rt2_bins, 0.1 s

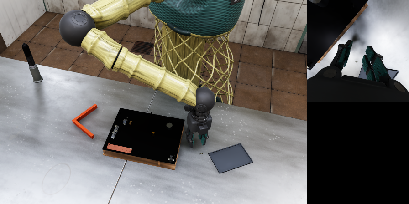R 534 -440 798, 0 0 -100, 30 95 0, 40. Base. Camera 1038 -957 1762, -58 36 -73, 53 85 0

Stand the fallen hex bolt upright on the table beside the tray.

0 129 128 130 130 131 137 175 128 128 128
